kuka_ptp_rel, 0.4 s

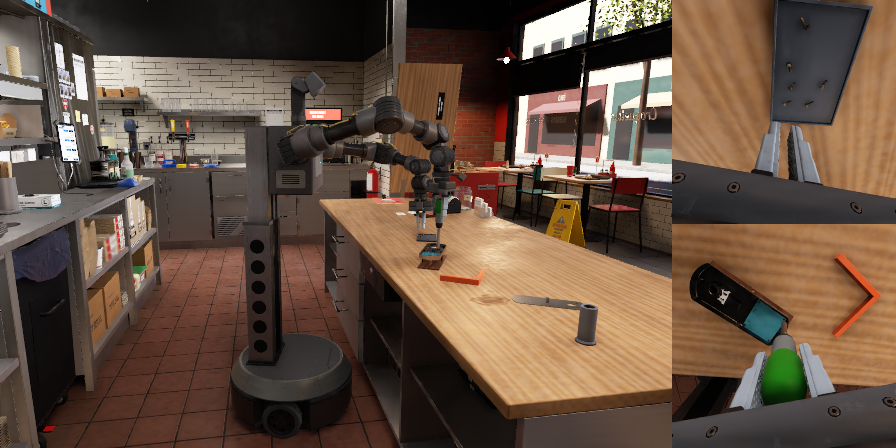R joints 112 20 -127 78 -66 26 -65, 618 -248 978, 0 0 -100, 52 -85 0, 35. L joints 84 30 -100 75 -68 6 31, 599 230 829, 1 -20 -98, 97 -24 5, 11. Torso joints 726. Base. Camera 375 -1977 1272, -8 98 -19, 100 8 0

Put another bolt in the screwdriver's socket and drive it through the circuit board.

R: PTP_REL {A1 -0.32, A2 -0.26, A3 -0.23, A4 -0.72, A5 0.20, A6 0.18, A7 -0.34}
R: GRIP(0.2)
L: PTP_REL {A1 1.81, A2 -3.55, A3 -6.21, A4 -4.60, A5 -1.95, A6 -1.78, A7 21.43}
SET_torso({t1 -3.5})
